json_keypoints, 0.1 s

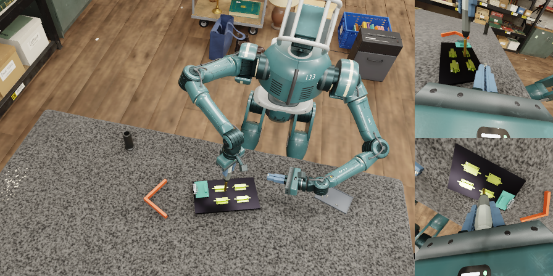R 504 -190 185, 0 -1 -100, 83 -56 0, 27. L 441 -14 107, -10 -97 -21, -99 10 0, 2. Base. Camera 1270 -137 1359, -61 -12 -79, -23 97 3
{"right": {"points": [504.3, -189.5, 304.9, 484.4, -177.0, 184.9, 523.4, -203.5, 185.0]}, "left": {"points": [453.1, 102.7, 131.8, 430.4, -12.9, 106.7, 452.0, -15.1, 106.7]}, "base": [0.0, 0.0, 0.000]}

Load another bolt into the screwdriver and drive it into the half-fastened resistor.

{"right": {"points": [503.6, -191.0, 314.9, 495.2, -185.5, 194.9, 511.9, -196.9, 194.9]}, "left": {"points": [453.5, 102.6, 131.5, 430.3, -13.0, 106.4, 452.9, -15.3, 106.4]}}
